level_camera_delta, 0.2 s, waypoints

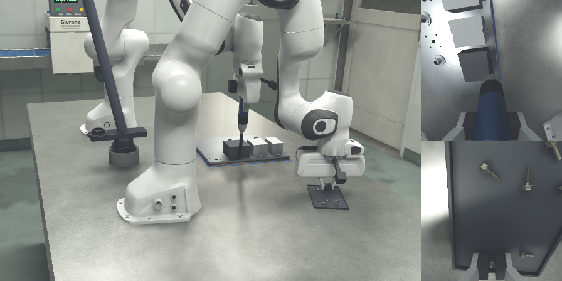R 364 576 1313, 0 100 0, -100 0 -9, 7. L 120 389 1505, -1 100 6, 18 6 -98, 30. Camera 591, 1 32 95, 100 -3 0

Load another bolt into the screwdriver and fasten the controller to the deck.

R500500500500500500501 L499504500500500500470
